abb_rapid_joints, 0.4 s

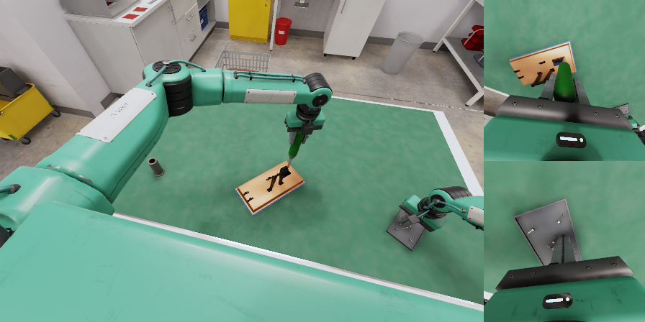R joints 67 66 -109 84 -97 49 -117, 505 -521 15, 0 0 -100, 66 75 0, 2. L joints 82 5 -96 73 83 -81 88, 628 -68 227, 2 0 -100, 34 -94 0, 33. Torso joints 748. Base. Camera 127 14 768, 56 14 -82, 23 -97 0
T_ROB_R: MoveAbsJ [67.1,65.5,-109.5,83.5,-96.8,48.9,-116.5], vmax, fine, tool0;
T_ROB_R: g_MoveTo 1.7;
T_ROB_L: MoveAbsJ [82.3,5.4,-95.6,73.2,83.1,-81.3,88.3], vmax, fine, tool0;
T_ROB_L: g_MoveTo 33.2;
Set_torso [748.1];
Set_base [0.0,0.0,0.0];

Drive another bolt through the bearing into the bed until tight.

T_ROB_R: MoveAbsJ [67.1,65.5,-109.5,83.5,-96.8,48.8,-116.5], vmax, fine, tool0;
T_ROB_R: g_MoveTo 0.0;
T_ROB_L: MoveAbsJ [82.2,5.2,-95.6,72.8,83.1,-81.3,88.1], vmax, fine, tool0;
T_ROB_L: g_MoveTo 23.5;
